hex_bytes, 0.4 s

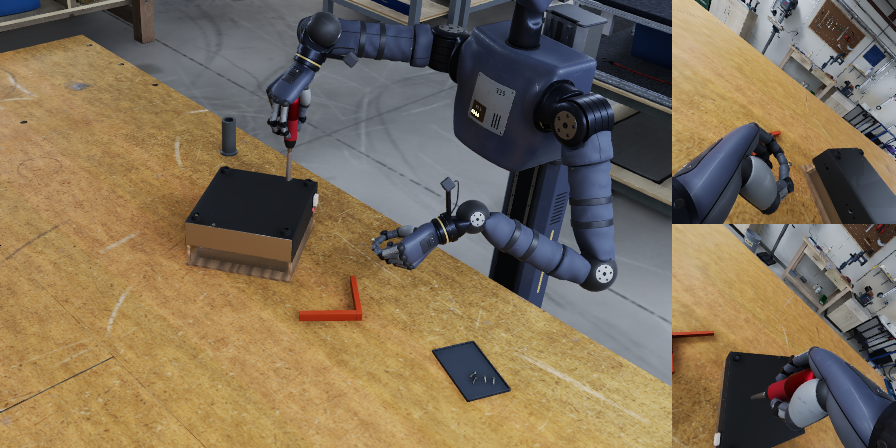R -43 846 1651, 2 100 6, -70 6 -71, 22, tips 16 29 123, 24 66 124, 6 66 124, -10 43 56, -22 41 51. L 145 1033 1500, -87 34 36, 33 -14 93, 0, tips 18 -39 106, 19 -51 108, 6 -45 63, -10 -43 56, -22 -42 51. Base. Camera 1152, 4 55 84, 100 -6 0

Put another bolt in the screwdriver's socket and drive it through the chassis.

BFE6798048087E0539EC28008008008008008008008008008008008008008008008AC9CD96B664B148E9FFF7F580C7F8800800800800800800800800800800800800800800800
